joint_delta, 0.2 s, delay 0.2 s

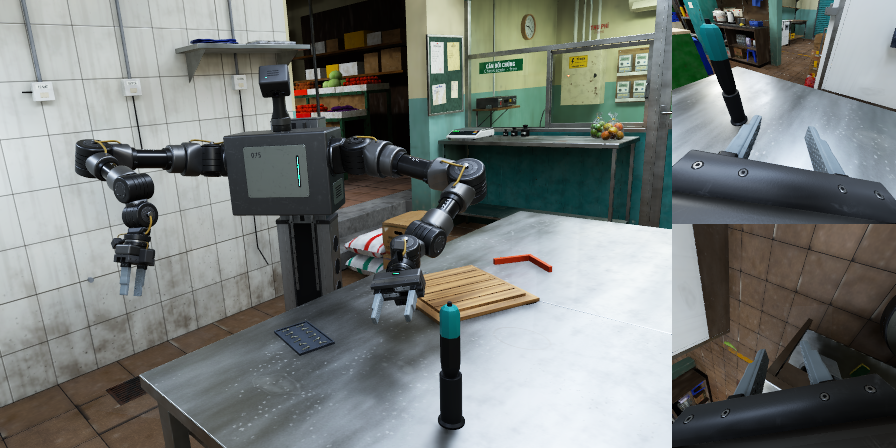R joints 103 40 -115 115 -64 -22 72, 564 -272 110, 43 0 -90, -90 0 -43, 45. L joints 70 68 -100 100 11 -31 -103, 672 457 132, 94 -1 -33, -8 -98 -18, 61. Torso joints 667. Base. Camera 1625 639 588, -93 -28 -25, -27 96 -7

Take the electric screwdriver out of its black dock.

R502500500501499501501500 L411415525334763439501500 T499 B500500500
